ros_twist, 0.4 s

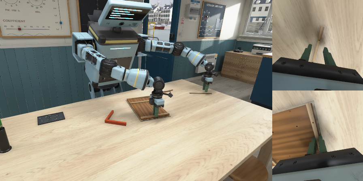R 573 18 788, 0 -1 -100, 97 -26 0, 10. L 486 672 801, 0 0 -100, 84 -54 0, 40. Base. Camera 1265 -634 1321, -76 54 -37, 57 82 3

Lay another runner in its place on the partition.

right_twist: {linear: {x: -0.002, y: 0.000, z: -0.002}, angular: {x: 0.00, y: 0.00, z: 0.00}}
right_gripper: {position: 0.024}
left_twist: {linear: {x: 0.000, y: 0.000, z: 0.000}, angular: {x: 0.00, y: 0.00, z: 0.00}}
left_gripper: {position: 0.040}
cmd_vel: {linear: {x: 0.000, y: 0.000}, angular: {z: 0.000}}
